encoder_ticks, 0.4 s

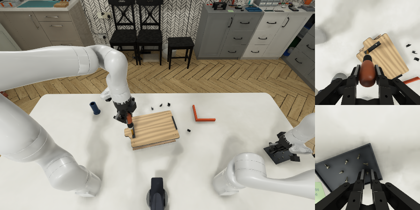R joints -108 70 -79 118 77 71 170, 226 -670 789, 0 0 -100, 8 100 0, 12. L joints 45 3 7 113 -1 64 -101, 304 138 1020, 0 -1 -100, 90 -43 1, 34. Camera -84 -1 1581, 63 -1 -77, -1 -100 0
819,2849,1155,3390,2928,2858,3979,12,2556,2085,2132,3331,2041,2772,895,34

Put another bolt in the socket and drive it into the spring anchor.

819,2849,1155,3390,2928,2858,3979,12,2557,2083,2131,3314,2043,2795,893,0
